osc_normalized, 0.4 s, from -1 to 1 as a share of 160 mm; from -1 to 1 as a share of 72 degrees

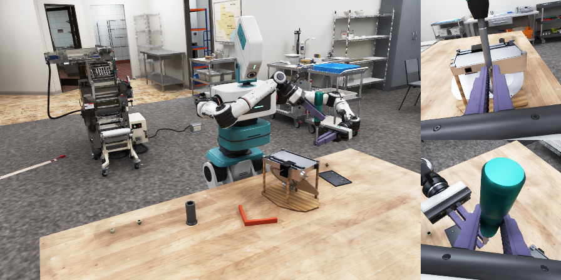R 493 123 344, 54 55 -64, 71 -71 0, 30. L 478 121 215, 8 -98 -16, -100 -9 0, 7. Base. Camera 1533 -942 768, -85 41 -34, 45 89 -5

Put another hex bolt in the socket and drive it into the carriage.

[-0.008, -0.001, 0.154, 0.000, 0.000, 0.000, 1.00, 0.000, 0.000, 0.000, 0.000, 0.000, 0.000, 0.87, 0.000, 0.000, 0.000]
